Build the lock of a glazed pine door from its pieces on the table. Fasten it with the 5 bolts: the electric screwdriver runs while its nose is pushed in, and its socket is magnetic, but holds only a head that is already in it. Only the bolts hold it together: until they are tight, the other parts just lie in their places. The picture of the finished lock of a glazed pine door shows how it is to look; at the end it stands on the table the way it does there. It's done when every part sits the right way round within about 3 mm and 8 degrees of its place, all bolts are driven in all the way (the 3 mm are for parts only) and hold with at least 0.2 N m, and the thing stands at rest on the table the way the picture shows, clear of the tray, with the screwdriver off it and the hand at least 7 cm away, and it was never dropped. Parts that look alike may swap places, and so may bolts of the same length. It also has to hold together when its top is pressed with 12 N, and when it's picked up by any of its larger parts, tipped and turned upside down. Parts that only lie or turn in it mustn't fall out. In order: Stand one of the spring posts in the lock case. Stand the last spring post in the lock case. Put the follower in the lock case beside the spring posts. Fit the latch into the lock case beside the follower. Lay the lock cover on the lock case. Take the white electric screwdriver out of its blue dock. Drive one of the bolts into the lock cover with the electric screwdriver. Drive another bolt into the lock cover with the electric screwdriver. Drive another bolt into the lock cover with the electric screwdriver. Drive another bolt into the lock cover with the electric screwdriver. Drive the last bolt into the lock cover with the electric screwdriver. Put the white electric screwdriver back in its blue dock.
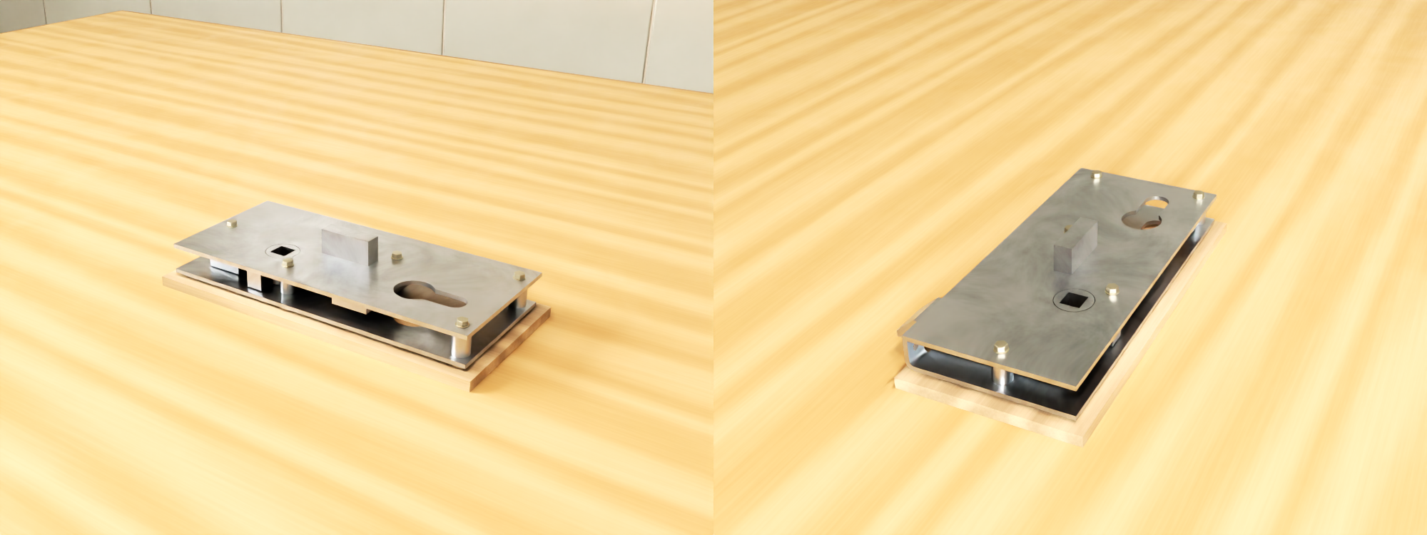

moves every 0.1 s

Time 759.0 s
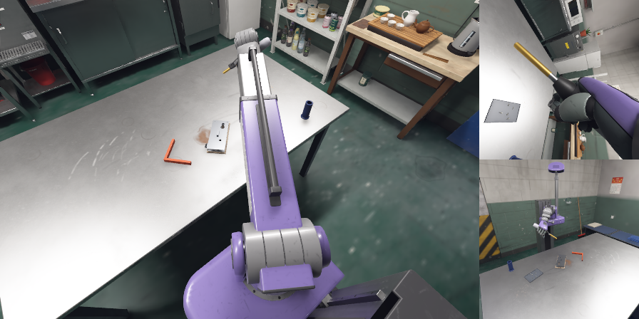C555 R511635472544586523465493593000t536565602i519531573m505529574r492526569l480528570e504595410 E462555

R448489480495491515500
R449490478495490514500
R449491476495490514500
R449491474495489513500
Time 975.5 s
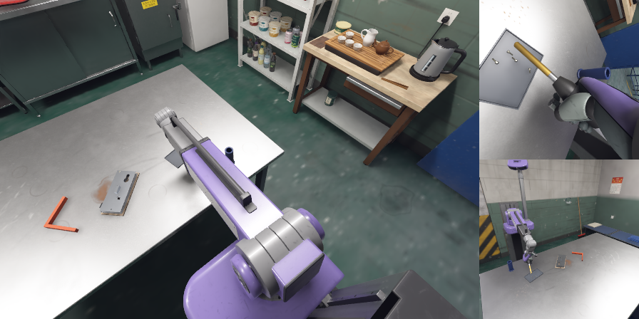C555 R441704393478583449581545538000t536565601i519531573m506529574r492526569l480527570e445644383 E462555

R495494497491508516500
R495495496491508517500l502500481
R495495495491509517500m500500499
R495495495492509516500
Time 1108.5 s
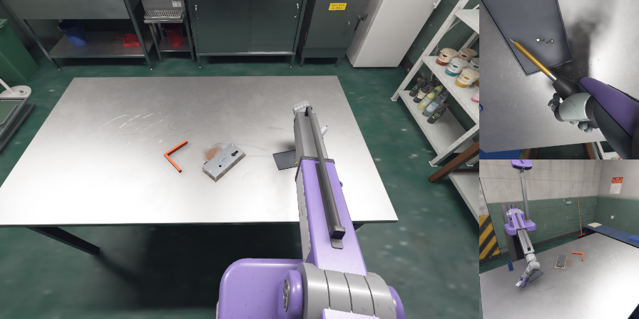C555 R598717413570531435492593535000t536565602i519532574m505529574r492526569l480527569e565667414 E501555

R501500488501510500500
R502499488501511500500r500502483
R502499489501509500500
R502499492501507499500l502500481
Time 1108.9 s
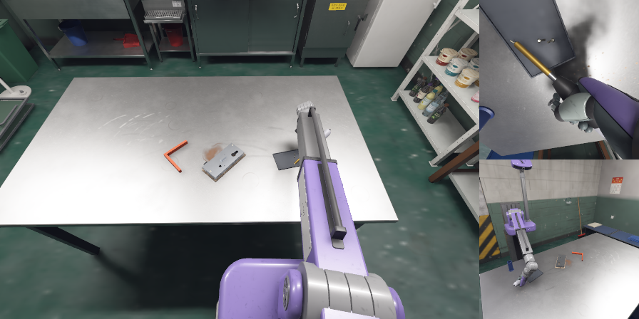C555 R598717409561531427495593536000t536565602i519532574m505529574r492526569l480527569e568667413 E501555

hold
R501498498
Rr499502483
Rl503500481
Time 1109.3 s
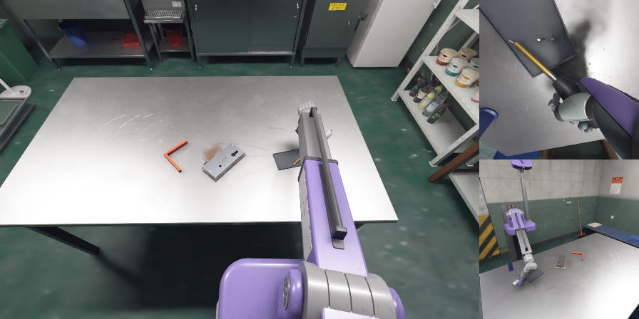C555 R598717408558531425497593536000t536565602i519532574m505529574r492526569l480527569e569667413 E501555

hold
hold
Ri501499491
hold
Rt499505497
Rr500502483
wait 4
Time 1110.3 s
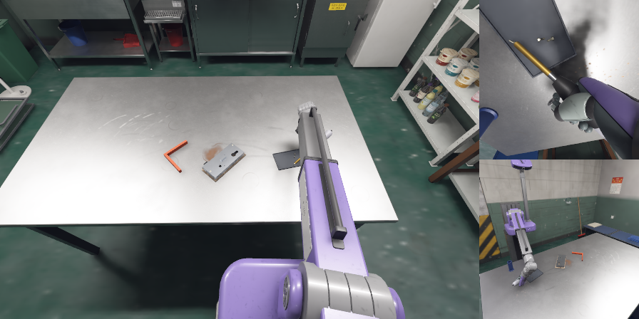C555 R598717408559531425497593536000t537565602i519532573m505529574r492526569l480527569e569667413 E501555

hold
hold
hold
Rt498505497
hold
hold
Rr501502483
hold
hold
hold
hold
Rm500500501r500502483
hold
hold
Rt497505498m500500499
hold
Rr499502483
hold
hold
hold
Rt498505496
hold
hold
Rt498505497
Rr500502483
hold
Ri501498492
hold
hold
hold
Rl503500480
hold
hold
hold
Ri501499491r501502483
hold
hold
hold
hold
Rr500502483
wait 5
Rt499506497r499502483
R500499498m500500499
R499499498
R497499498
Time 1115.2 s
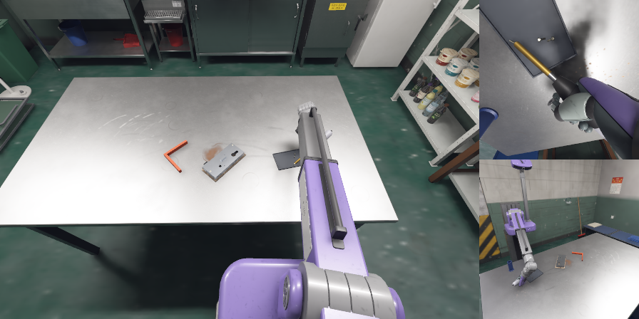C555 R598717408558531425497593536000t537565602i519531573m505529574r491526569l480527569e569667413 E501555

R495499498
R494499498
R493499498
R491499497i500499492
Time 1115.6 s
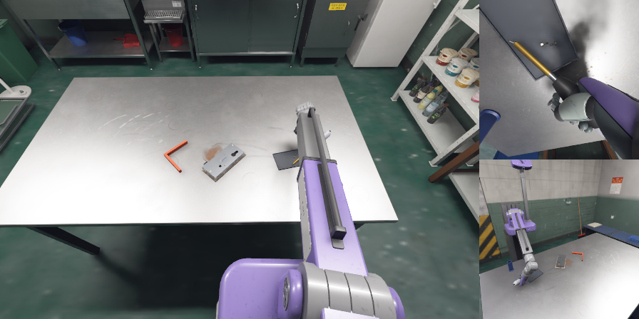C555 R596717408559531425497593536000t537565602i519531573m505529574r491526569l480527569e567667413 E501555

R490499497r500502483
R491499497t498506496
R492499498
R494499498
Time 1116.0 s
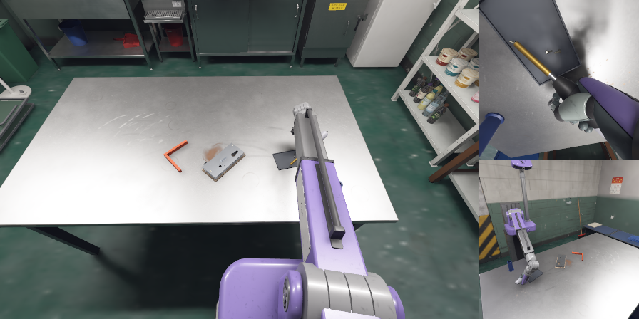C555 R593717407559531425497593536000t536565602i519531574m505529574r492526569l480527569e564667412 E501555

R495499498
R497499497
hold
Rl502500481
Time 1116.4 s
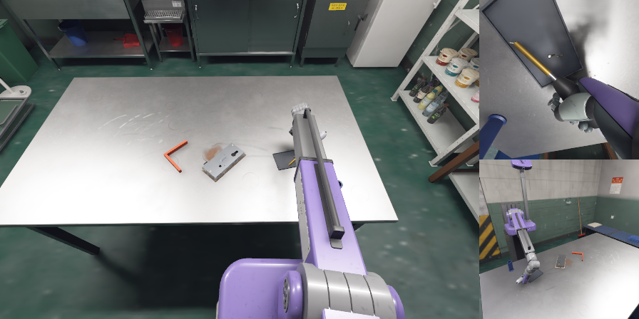C555 R591717406558531425497593536000t536565602i519531574m505529574r492526569l480527569e563667411 E501555

Rt497506497
hold
hold
Rr501502483
Ri501499492
Rl503500481
hold
Rl503500480
Rr500502483
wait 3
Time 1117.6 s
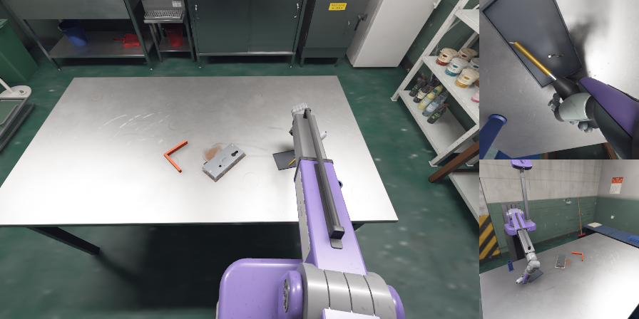C555 R591717406558531425497593536000t536565602i519531574m505529574r492526569l480527569e563667411 E501555

hold
Rm501500500
Rt498506496
Rr499502483
hold
hold
Ri502499491m499500499
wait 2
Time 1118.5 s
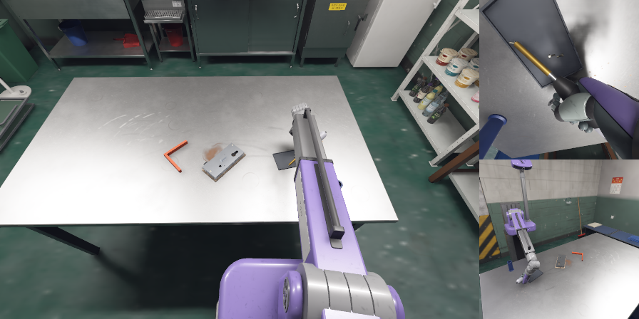C555 R591717406558531425497593536000t536565602i519531574m505529574r491526569l480527569e563667411 E501555

hold
Rt498505497r500502483
hold
Ri501499492
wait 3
Rt499506497
Ri500499491
hold
Rm500499500
hold
Rt498506496r501502483
hold
Rm501500500
hold
hold
Rm500501499r500502483
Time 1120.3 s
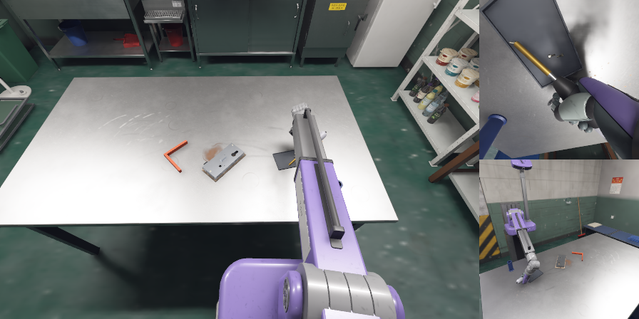C555 R591717406558531425497593536000t537565602i519531573m506528574r492526569l480527569e563667411 E501555

Ri501499492
hold
Rt497506497
hold
Rm499500500r499502483
hold
hold
hold
hold
Rt498506496
hold
Rr500502483
Rm501500500
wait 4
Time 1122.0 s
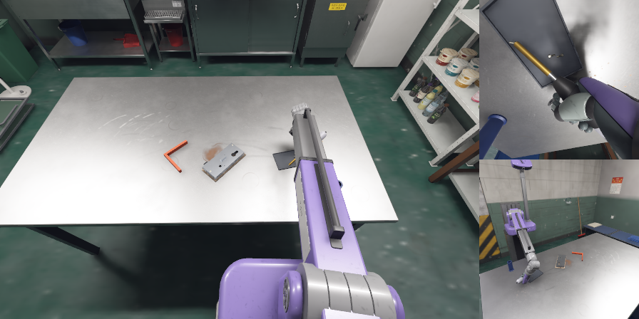C555 R591717406558531425497593536000t536565602i519531574m506529574r492526569l480527569e563667411 E501555

R500498500
R501498500
R501498501501499500500
R500499503501497500500
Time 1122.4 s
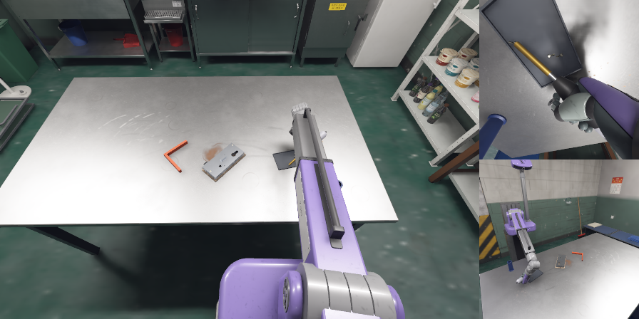C555 R592717407559531425497593536000t536565602i519531574m506529574r492526569l480527569e563667411 E501555

R499498507501493500500m499500499
R497498510501490499500
R496498512501489499500
R494499512500489499500r501502483
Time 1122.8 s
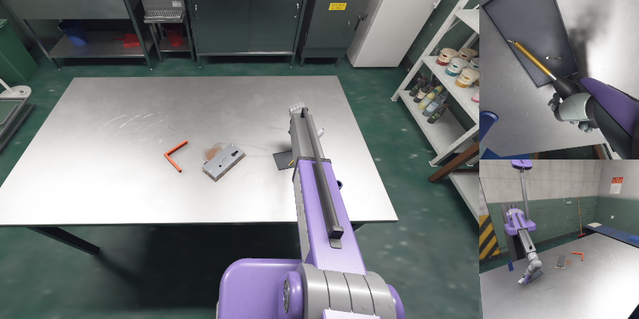C555 R591716410566531432493593536000t536565602i519531574m505529574r492526569l480527569e559667412 E501555

R494499512500488500500
R493499512501488500500i500499492
R493499511501488500500
R491498510501489499500
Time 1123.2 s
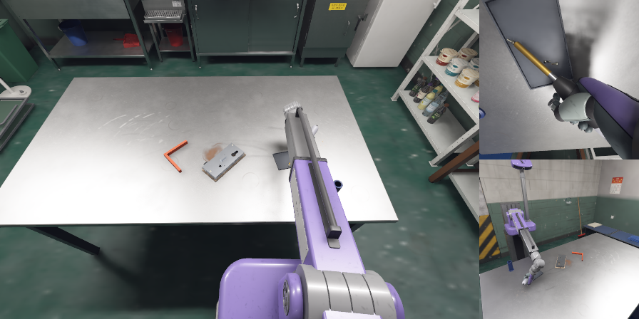C555 R589717415576531443488593534000t536565602i519532574m505529574r492526569l480527569e554667413 E501555

R491498510501488499500m501500500r500502483
R491498510501488500500
R491498510501488500500
R491498509501489500500
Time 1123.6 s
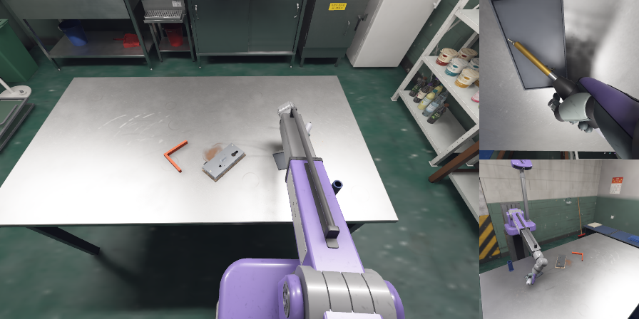C555 R586716420584530455483593531000t536565602i519532574m506529574r492526569l480527569e549667412 E501555

R492499507501491500500
R495499505501493500500
R497500501m500500499
R498499498501498500500r499502483
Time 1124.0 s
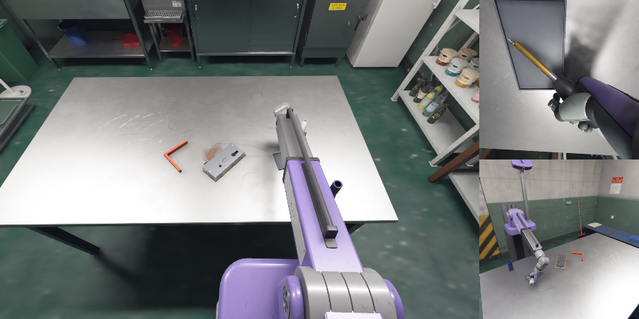C555 R584717422588530463480593530000t536565602i519532574m506529574r492526569l480527569e546667411 E501555

R499499497
R499499497i501499491
hold
R500498498
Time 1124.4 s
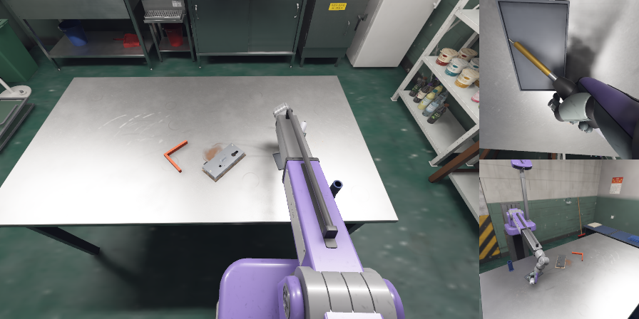C555 R583717422588530464480593529000t536565602i519531573m506529574r491526569l480527569e545667410 E501555

R500498498
hold
Rm499500500r500502483
hold
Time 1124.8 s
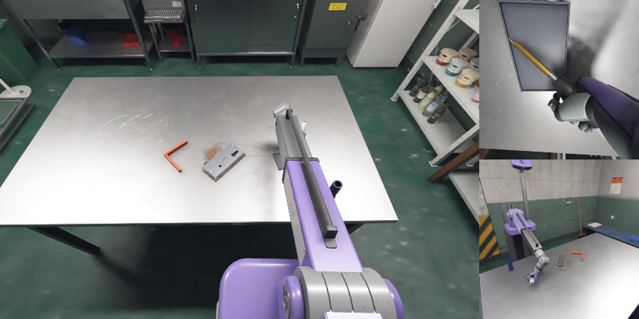C555 R583716421588530464480593530000t536565602i519531573m505529574r491526569l480527569e545667410 E501555

hold
hold
hold
Rt498505497
Rm501499499
hold
hold
hold
Rr501502483
hold
Rm500501500
hold
hold
Rr500502483
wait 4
Ri502499492
hold
Rr499502483
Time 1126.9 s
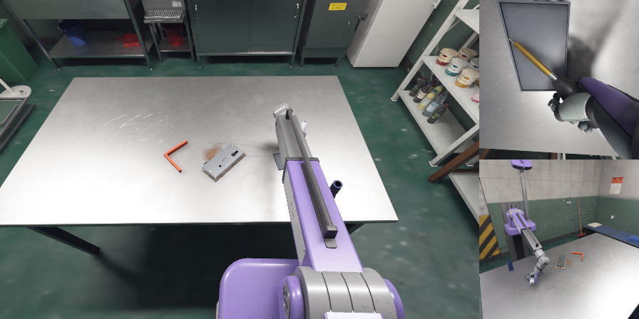C555 R583717421588530464480593530000t536565602i519532574m506528574r491526569l480527569e545667410 E501555

Rm499500499
hold
Ri501499491
hold
hold
hold
Ri500499491m501499500r500502483
hold
hold
Rm500500499
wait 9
Rm500501500r501502483
hold
hold
hold
Ri501499491
Rr500502483
hold
hold
hold
Rm500499499
hold
hold
Rr499502483
hold
hold
hold
hold
hold
hold
Rr500502483
R501498500
R502499500501501500500
R503499500
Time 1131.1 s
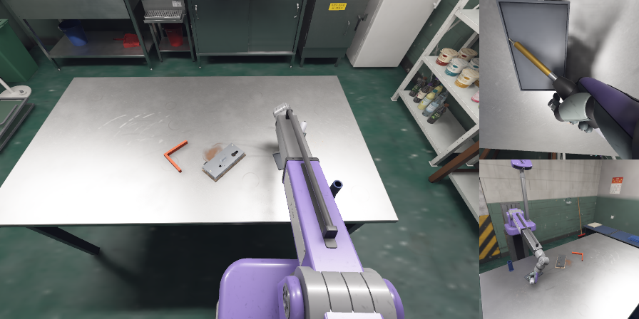C555 R583716422588530463480593530000t536565602i519532573m506529574r492526569l480527569e545667410 E501555

R504499498501503500500m500501500
R505499495501505500500
R505499494501505500500
R504499495
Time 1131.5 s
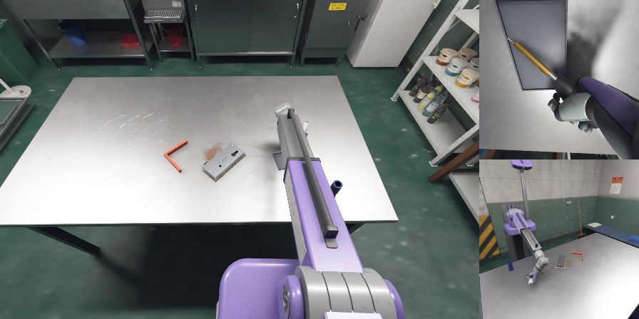C555 R585717420586530459482593530000t536565602i519532573m506529574r492526569l480527569e547667411 E501555

R502499497502501500500
R501498497502501500500
hold
R500499498m500499499
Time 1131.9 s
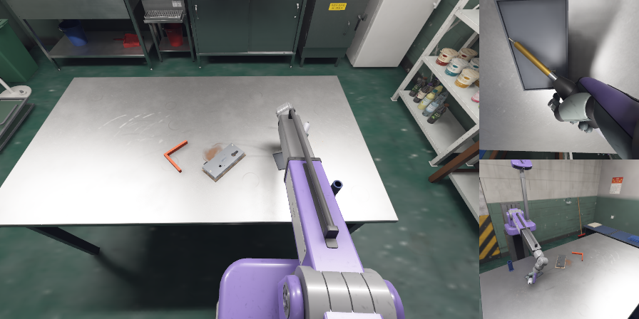C555 R585717420585531458482593531000t536565602i519532573m506529574r492526569l480527569e548667411 E501555

Rr501502483
hold
hold
hold
hold
Rr500502483
hold
hold
hold
hold
hold
Ri501498492
Rr499502483
hold
Rt499505497
hold
hold
hold
Rm500501500
Rr500502483
Ri501499491
hold
hold
Rl504500481
Rt498506497m500499500
hold
hold
Rl503500481
hold
Rt497506496
Rr500502483
Rl502500481
hold
hold
hold
Ri500499491
hold
Rl503500481
hold
hold
hold
hold
hold
Rm500501499r501502483
hold
hold
Ri501499492
hold
Rm500500499
Rr500502483
Rm500499499
hold
hold
hold
Rr499502483
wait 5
R500499499
Rl503500480
R500499498r500502483
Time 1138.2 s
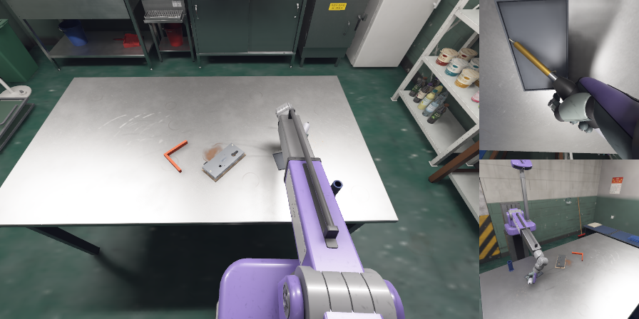C555 R585717420585531458482593531000t536565602i519531574m505529574r491526569l480527569e548667411 E501555

Rm501500500
R500498498
hold
R500497498i502499491m499500500
hold
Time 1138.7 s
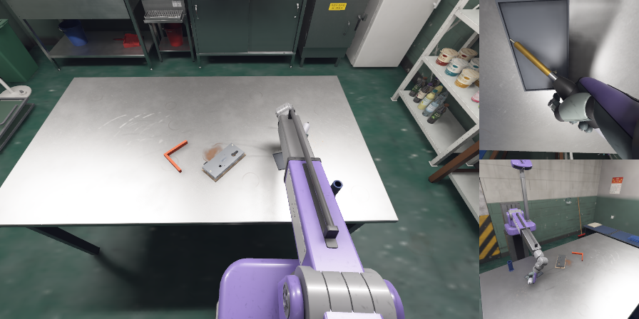C555 R585716419585531458482593531000t536565602i519531574m506529574r491526569l480527569e548667410 E501555

R501496499
R502495501t498506497r501502483
R502494503i501499491
R502495504
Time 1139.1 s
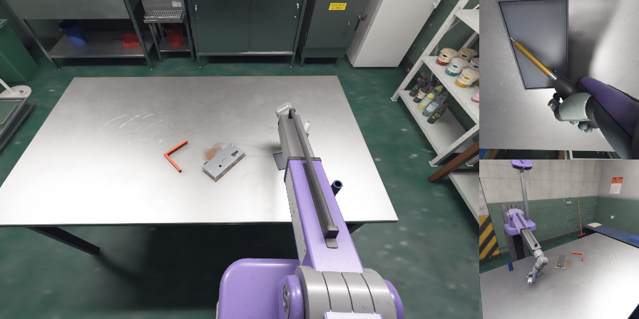C555 R585715420585531458482593532000t536566602i519531574m505529574r492526569l480527569e548666410 E501555

R502496503
R502497502
hold
R501498500500500501500r500502482
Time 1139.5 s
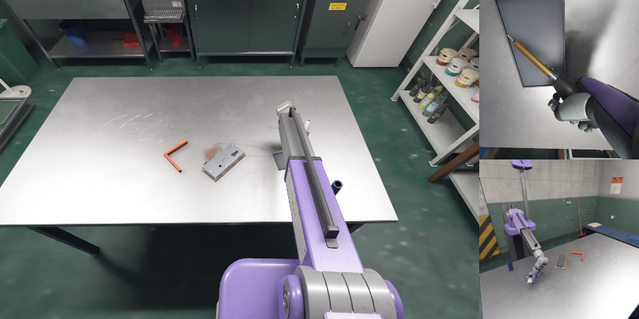C555 R585715421586530458482593532000t536565602i519531574m505529574r492526569l480527569e548665411 E501555

hold
Ri500499491m501500499
hold
Rr499502483
hold
hold
hold
hold
Rt498505497
hold
Rm499500500
Rr500502483
hold
Ri501499491l502500481
hold
hold
Rl503500481
hold
Rm501500499
hold
hold
hold
Rr501502483
hold
hold
hold
hold
Rr500502483
Rm499500500
Rt498504497
hold
hold
Rr499502483
hold
hold
Rm501500499
hold
hold
hold
hold
Rr500502483
Rt499504498l503500480
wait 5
Rm499499499
hold
hold
hold
Rr501502483
hold
Rt498505498m501500500
hold
hold
Rr500502483
Rm500501500
hold
hold
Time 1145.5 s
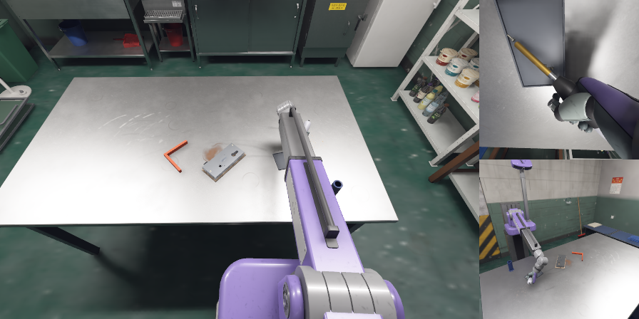C555 R586715421585531458482593531000t536565601i519532574m506529574r491526569l480527569e548665412 E501555

Rr499502483
hold
Rt497505496
hold
Rl503500481
hold
Rm500499499
hold
Rt498504498
Rm499500499r500502483
hold
hold
hold
Rt498504498
hold
Rm501500500
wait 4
Rr501502483
R502498498500502500500
R504498496500504500500
R505499494500505500500
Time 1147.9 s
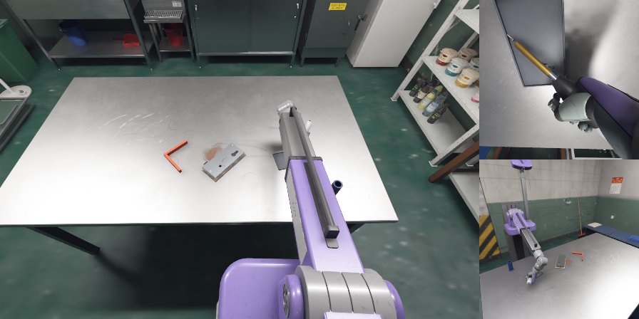C555 R586714420584530455484593532000t536565601i519531573m506529574r492526569l480527569e549665412 E501555

R504500494501505501500
R503502495501504501500
R502503496r500502482
R501504498500502500500
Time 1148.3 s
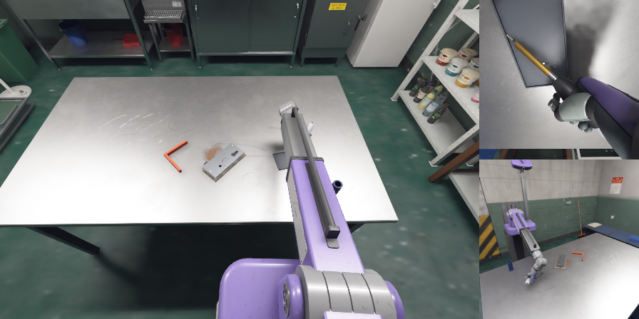C555 R587716418582530452485593532000t536565601i519531573m506529574r492526569l480527569e551666412 E501555

R500503499
R499502500
R499501499r499502483
hold
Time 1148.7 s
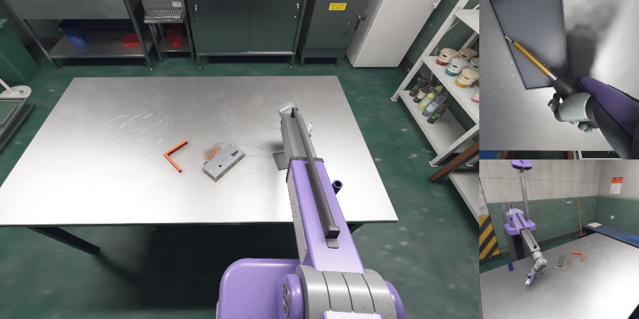C555 R587717418582530451485594532000t536565602i519531573m506529574r492526569l480527569e551668413 E501555

Rl502500481
Rt498505497
Rm499500499
hold
hold
Rl503500481
Rt499506497r500502482
Rm501500500
hold
hold
hold
hold
hold
Rt498506496r501502483
Ri501498492
hold
hold
hold
hold
Rr500502482
hold
Rl503500480
Rt497506497
Ri500499491m499501499
Rr499502483
hold
Rt498507496
hold
Rm501499500
hold
hold
Ri501499492
Rr500502483
hold
hold
Rm500500499
hold
hold
Rr501502482
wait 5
Ri502499491
Rr500502483
hold
hold
Rl502500481
hold
Ri501499491
Rt498507496r499502482
hold
hold
Rm499500500l503500480
Ri500500491
hold
hold
hold
Rm501500499r500502483
R500499499i501499492
R500498498
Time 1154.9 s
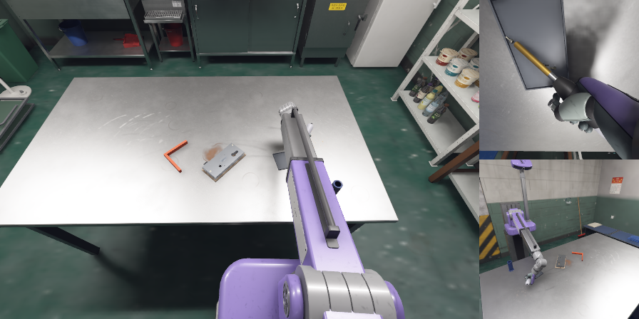C555 R587717418581530450484594531000t536565602i519532573m505529574r491526569l480527569e551668413 E501555

R499498496
R499497495
R498497495
R498498496t498506496
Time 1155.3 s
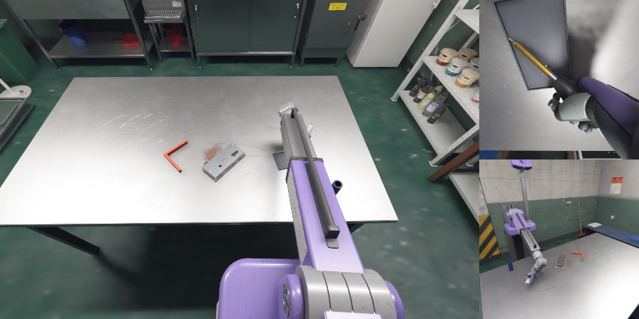C555 R586716417582530450485594532000t536566602i519532573m506529574r492526569l480527569e550667411 E501555

hold
R499499498
hold
R499498498
